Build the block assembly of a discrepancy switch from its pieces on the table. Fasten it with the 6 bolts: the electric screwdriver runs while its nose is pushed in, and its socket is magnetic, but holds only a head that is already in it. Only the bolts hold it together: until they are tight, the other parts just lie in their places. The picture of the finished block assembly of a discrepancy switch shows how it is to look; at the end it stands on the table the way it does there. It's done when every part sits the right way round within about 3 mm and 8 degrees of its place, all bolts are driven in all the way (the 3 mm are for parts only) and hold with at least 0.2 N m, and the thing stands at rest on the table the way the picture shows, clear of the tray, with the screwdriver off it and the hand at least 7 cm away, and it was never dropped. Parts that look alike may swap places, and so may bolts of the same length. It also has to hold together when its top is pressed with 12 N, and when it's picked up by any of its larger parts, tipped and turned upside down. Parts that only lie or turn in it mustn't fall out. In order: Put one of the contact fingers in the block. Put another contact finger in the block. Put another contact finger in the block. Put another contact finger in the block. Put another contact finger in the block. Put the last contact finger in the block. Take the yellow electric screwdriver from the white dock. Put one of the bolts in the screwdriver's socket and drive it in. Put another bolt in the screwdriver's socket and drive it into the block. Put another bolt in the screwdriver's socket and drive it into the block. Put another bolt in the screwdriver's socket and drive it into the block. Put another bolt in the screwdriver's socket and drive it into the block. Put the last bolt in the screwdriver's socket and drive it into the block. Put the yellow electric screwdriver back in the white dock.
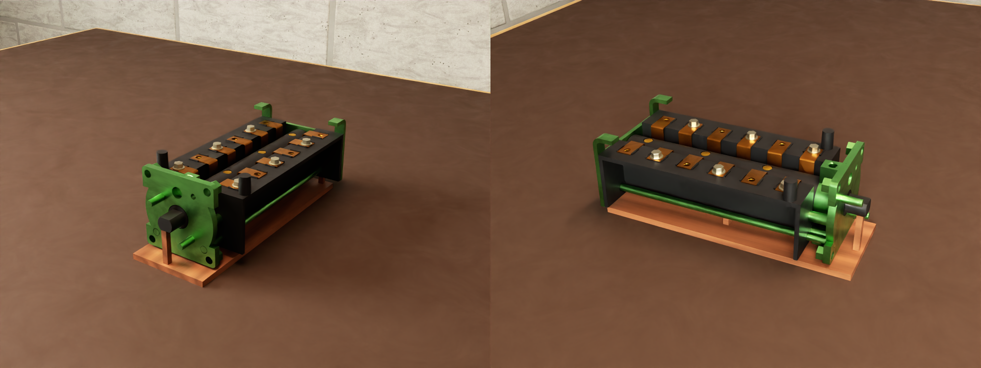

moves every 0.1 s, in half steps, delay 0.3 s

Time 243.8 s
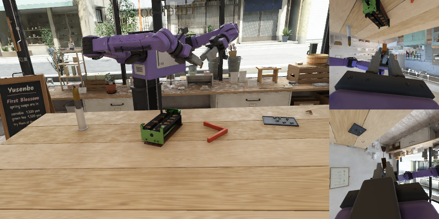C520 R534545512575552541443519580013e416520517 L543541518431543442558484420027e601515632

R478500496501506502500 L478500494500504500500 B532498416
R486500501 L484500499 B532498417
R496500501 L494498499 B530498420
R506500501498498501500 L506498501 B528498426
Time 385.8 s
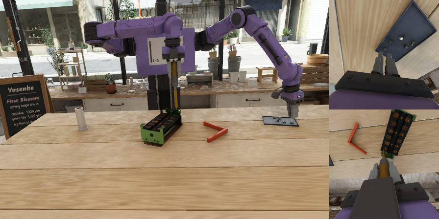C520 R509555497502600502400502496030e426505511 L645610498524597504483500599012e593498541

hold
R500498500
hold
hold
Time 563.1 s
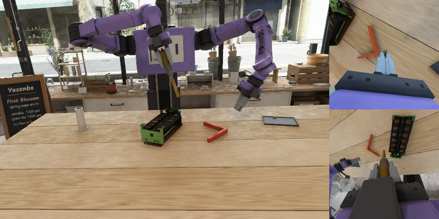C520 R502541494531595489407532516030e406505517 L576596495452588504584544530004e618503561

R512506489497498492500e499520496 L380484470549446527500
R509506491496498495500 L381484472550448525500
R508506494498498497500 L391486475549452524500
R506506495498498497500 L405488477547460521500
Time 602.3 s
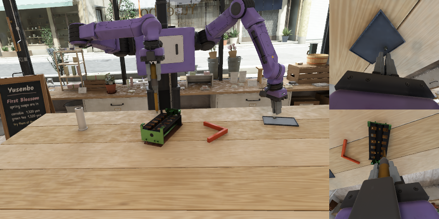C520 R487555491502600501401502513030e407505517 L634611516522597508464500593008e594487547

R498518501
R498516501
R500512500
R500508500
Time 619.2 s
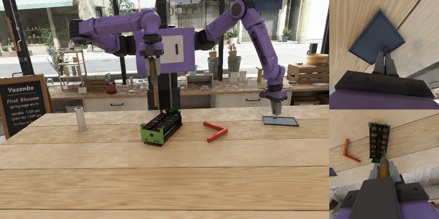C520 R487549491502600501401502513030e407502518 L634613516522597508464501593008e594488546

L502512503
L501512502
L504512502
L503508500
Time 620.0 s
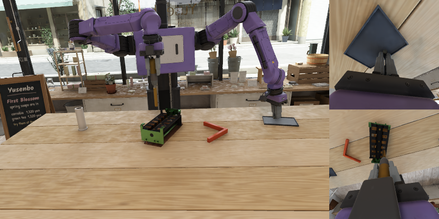C520 R487549491502600501401502513030e407502518 L635617516522597508465500594008e595492545

L500502500500500500497
hold
hold
hold
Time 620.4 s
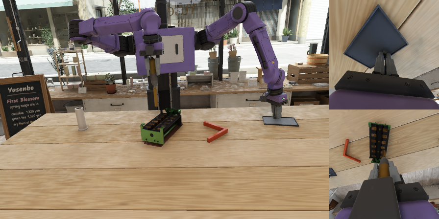C520 R486549491502600501401502513030e407502518 L635617516522597508465500594008e595492545

hold
hold
hold
hold
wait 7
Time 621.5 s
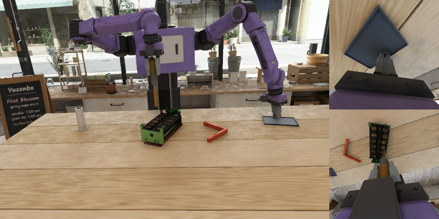C520 R486549491502600501401502513030e407502518 L635617516522597508465500594004e595492545

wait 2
L500502500500500500490
R503492500 L500490500
R507482500500502497500e503500498 L498470501e502476516
R522476496506506491500 L476450498499500506500
R544478493511510485500 L444438494497500517500
R563488489516514478500 L407442488498500528500
R578502486521518475500e540522476 L384454482498498536500
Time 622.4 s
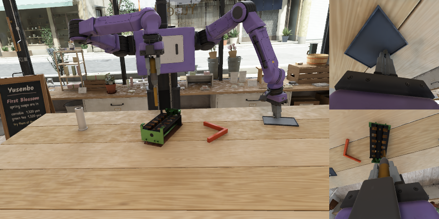C520 R487548491502600501401502513030e407502518 L635616516522597508465500594004e595490545

R587514484522520472500 L372470479498498538500
R587522484525520472500 L368480477498498541500
R586528485523518474500e542542477 L368486477498498541500e529504523
R585530488524518475500 L366490478498498541500
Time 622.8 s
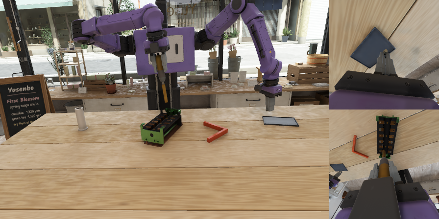C520 R496546490514599509403511522030e412503515 L622606515510599506465497594004e596482553

R583532489522516476500 L366494478498496541500
R579534490522516476500 L366496478498496541500
R570532491520514480500e538544488 L364496479496498542500e534534503
R560530494517512483500 L366496481496498542500
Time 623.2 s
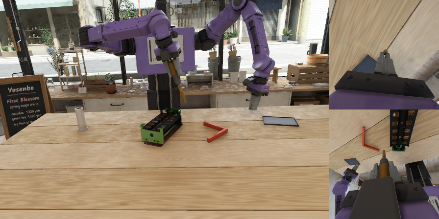C520 R511551487530593521409522535030e420510511 L599603510486599505465491593004e600481557

R548526495513510488500 L378498482496498540500
R539522499510508490500 L397498483497498534500
R528518502507504493500 L418500485497498527500
R521514502505502494500 L435500488498498521500
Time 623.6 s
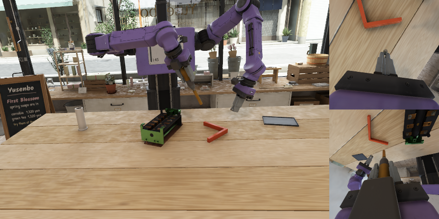C520 R524557485543585530415527546030e428517508 L575602507463593503467484593004e604485557

R514512502503502498500 L453500492499498516500
R511512502503502498500 L467498495498498511500
R507508503 L479498498
hold
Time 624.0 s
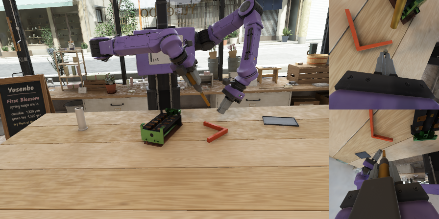C520 R530561485548581533418528550030e431520507 L559602504447585501469480593004e607492555

L496500501501500502500
hold
hold
hold
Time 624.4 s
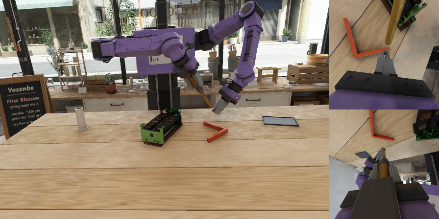C520 R532563485549580534419528551030e432521507 L555601503443582500470479593004e608493554

hold
hold
hold
hold
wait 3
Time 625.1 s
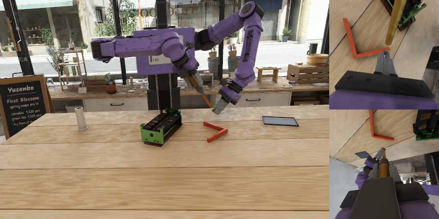C520 R532563486549580534419528551030e432521507 L555601503443582501470478593004e608494554

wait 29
R501502502
R505510504
R509516506e507514500
R510518507 Le504504502
R507514507500500500500e507514500
R506508505 Le505496496
R504512505e504512499
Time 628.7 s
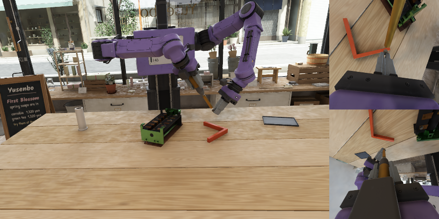C520 R533565486549580534419528551030e433522507 L555602503443582500470478593004e608494554

R504504502 Le501494494
R502506503e503510500
Le500496497
Re500506500
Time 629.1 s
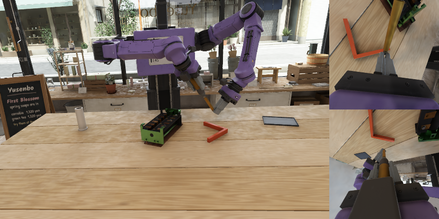C520 R534567487549580534419528551030e434523507 L555601503443582500470478593004e608494555

hold
hold
L500498500
hold
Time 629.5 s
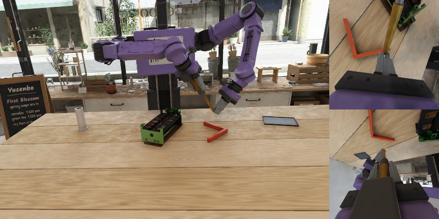C520 R534568487549580534419528551030e434524507 L555601503443582500470478593004e608494555

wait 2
R498500501
R500502503
R501504504
hold
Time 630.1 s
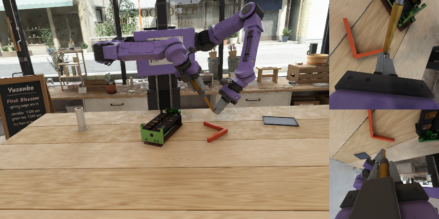C520 R534568487549580534419528551030e434524507 L555601503443582501470478593004e608494555

R502502503
R504504502
hold
R504504502
R504506505
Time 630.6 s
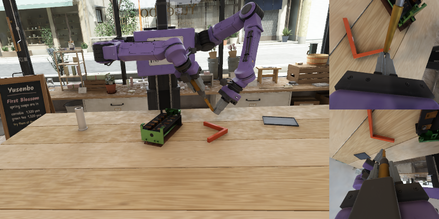C520 R534568488549580533419528551030e434524507 L555601503443582501470478593004e608494555

R504506505
hold
R502504503
hold
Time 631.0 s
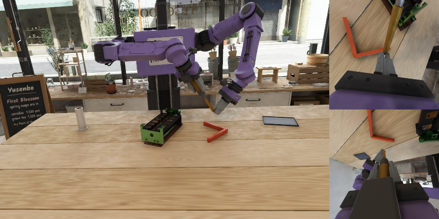C520 R535569488549581534419528551030e434525507 L555602503443582501470478593004e608494555

R505506504
hold
hold
R502506503
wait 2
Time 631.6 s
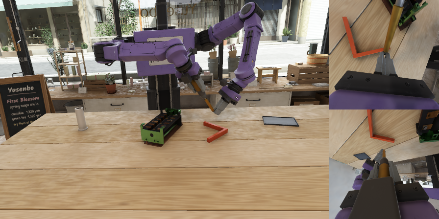C520 R535569488549581534419528551030e435525507 L555602503443582501470478593004e608494555

R502504503
hold
R502506503
hold
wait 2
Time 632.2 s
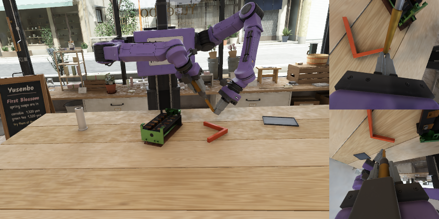C520 R535570488549580534419528551030e435525507 L555602503443582501470478593004e608494555

R502504503
hold
hold
R500502503
R498498501
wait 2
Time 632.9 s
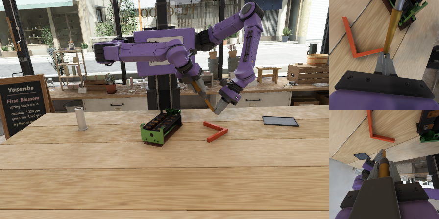C520 R535570488549580534419528551030e435525507 L555602503443582501470478593004e608494555

hold
hold
hold
hold
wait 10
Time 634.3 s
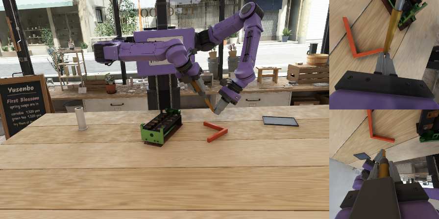C520 R535569488549581533419528551030e434525507 L555602503443582501470478593004e608494555

hold
hold
hold
hold
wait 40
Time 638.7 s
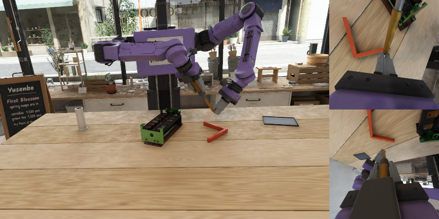C520 R535569488549581533419528551030e434525507 L555602503443582501470478593004e608494555

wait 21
R501504502
R502504503
R502506503
R502506503
R502506503
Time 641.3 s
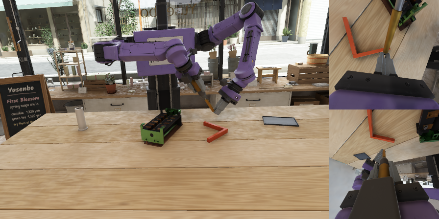C520 R535569488549581533419528551030e434525507 L555602503443582501470478593004e608494555

R502506503
R504506505
hold
R502506503
hold
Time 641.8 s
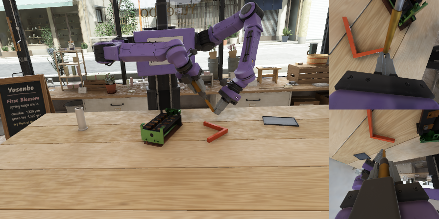C520 R535570488549580534419528551030e435525507 L555602503443582501470478593004e608494555

R500500500
R499496498
R497494500
hold
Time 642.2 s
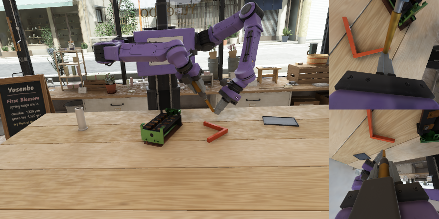C520 R535570488549581533419528551029e435525507 L555602503443582501470478593000e608494555

hold
hold
hold
hold
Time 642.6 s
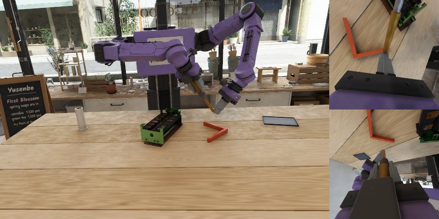C520 R535570488549581533419528551030e434524507 L555601503443582501470478593000e608494555

hold
hold
hold
hold
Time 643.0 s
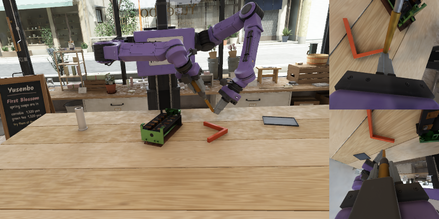C520 R535570488549580534419528551029e434525507 L555601503443582501470478593000e608494555

hold
hold
hold
hold
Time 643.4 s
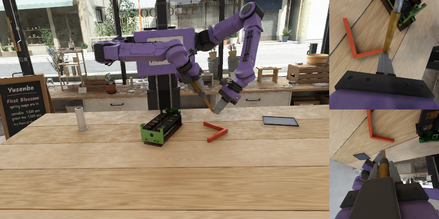C520 R535570488549581534419528551029e434524507 L555601503443582500470478593000e608494555

hold
hold
hold
hold
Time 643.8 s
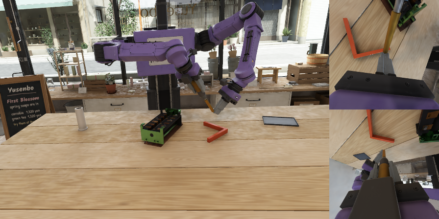C520 R535570488549581534419528551029e434524507 L555601503443582500470478593000e608494555

hold
hold
hold
hold
